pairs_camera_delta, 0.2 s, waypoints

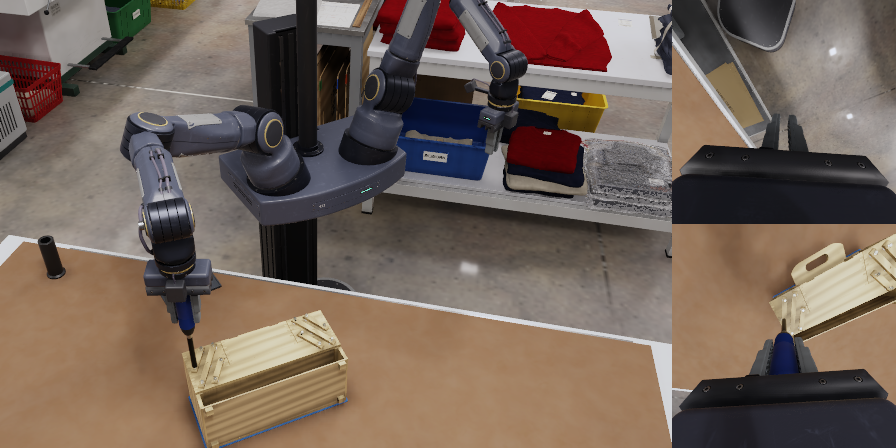R -279 169 1211, -2 79 62, 100 -1 4, 30. L 401 -197 1680, -3 79 61, 67 -44 59, 11. Base. Camera 1186, 2 -79 -62

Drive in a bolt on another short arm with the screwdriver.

R: position x=+0 y=+0 z=-1 rotation rx=+0.5 ry=-20.1 rz=-15.7 grip=-29 | L: position x=+0 y=+0 z=+0 | base forward=+0 left=+0 turn_left=+0.0
